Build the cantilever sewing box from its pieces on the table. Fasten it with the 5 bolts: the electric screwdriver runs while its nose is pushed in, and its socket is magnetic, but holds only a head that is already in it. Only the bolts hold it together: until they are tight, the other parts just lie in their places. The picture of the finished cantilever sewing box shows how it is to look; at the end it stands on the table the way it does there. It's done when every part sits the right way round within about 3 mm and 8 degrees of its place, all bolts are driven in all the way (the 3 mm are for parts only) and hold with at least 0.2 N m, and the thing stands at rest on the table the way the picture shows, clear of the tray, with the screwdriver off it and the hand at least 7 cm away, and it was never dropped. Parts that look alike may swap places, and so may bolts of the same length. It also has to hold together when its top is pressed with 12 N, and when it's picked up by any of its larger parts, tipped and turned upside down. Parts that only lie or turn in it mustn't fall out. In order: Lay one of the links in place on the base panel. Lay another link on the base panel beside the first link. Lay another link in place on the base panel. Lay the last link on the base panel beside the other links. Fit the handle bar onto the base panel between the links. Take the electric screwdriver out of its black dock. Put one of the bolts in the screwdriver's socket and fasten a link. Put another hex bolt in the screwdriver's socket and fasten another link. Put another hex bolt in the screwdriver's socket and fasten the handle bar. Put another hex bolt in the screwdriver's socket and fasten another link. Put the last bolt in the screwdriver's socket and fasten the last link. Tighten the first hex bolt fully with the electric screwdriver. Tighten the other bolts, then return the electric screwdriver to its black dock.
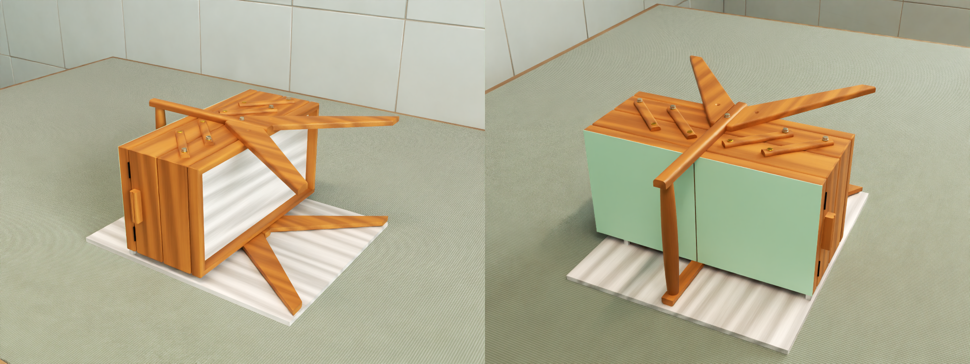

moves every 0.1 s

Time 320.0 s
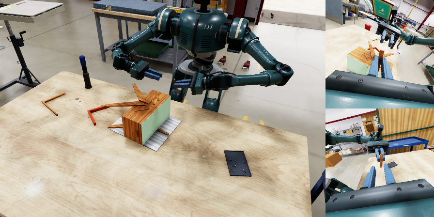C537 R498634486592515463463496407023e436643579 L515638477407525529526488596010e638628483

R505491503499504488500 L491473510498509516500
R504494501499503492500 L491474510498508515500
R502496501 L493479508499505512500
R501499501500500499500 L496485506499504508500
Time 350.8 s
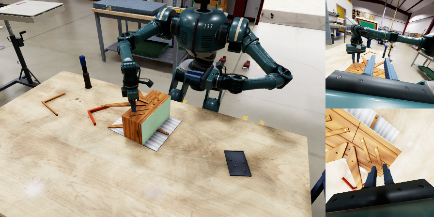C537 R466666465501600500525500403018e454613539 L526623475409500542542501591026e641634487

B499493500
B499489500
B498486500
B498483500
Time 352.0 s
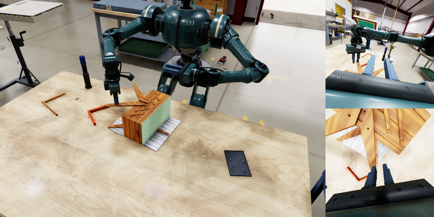C537 R441666480501600500525500403018e429613554 L502623489409500542542501591026e617634502

B496465500
B496464500
B496462500
B496461500
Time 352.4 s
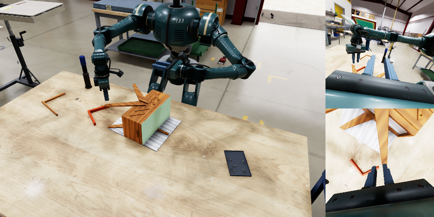C537 R428666489501600500525500403018e416613562 L488623498409500542542501591026e603634510

B496461500
B496462500
B496463500
B496463500
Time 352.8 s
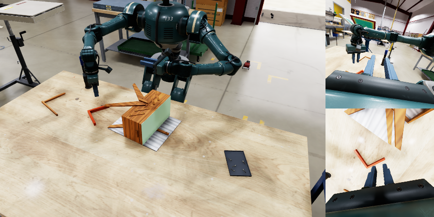C537 R413666497501600500525500403018e401613571 L474623507409500542542501591026e589634519

B496463500
B496465499
B496466499
B496468500
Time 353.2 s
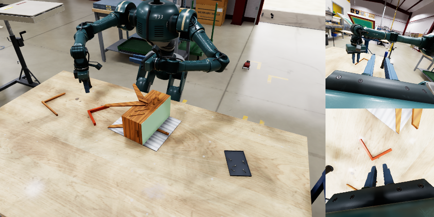C537 R399666506501600500525500403018e387613580 L460623515409500542542501591026e575634527

B496470501
B497472500
B498474500
B498477500
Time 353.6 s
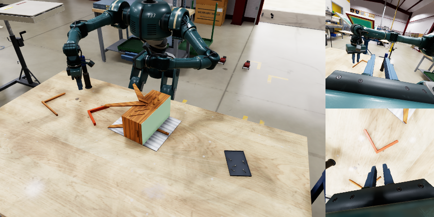C537 R388666513501600500525500403018e376613586 L449623522409500542542501591026e564634534

B497480500
B498483500
B498485500
B499488500
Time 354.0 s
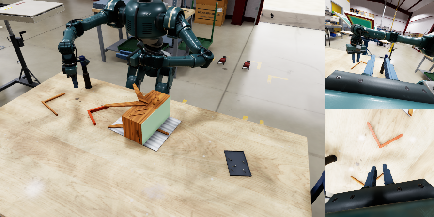C537 R382666516501600500525500403018e370613591 L443623526409500542542501591026e557634538

B499492500
B500495500
hold
hold
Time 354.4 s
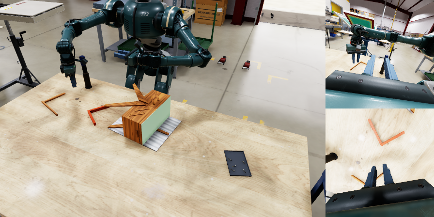C537 R379666518501600500525500403018e367613592 L440623527409500542542501591026e555634540

hold
hold
hold
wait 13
R500500500500500500518
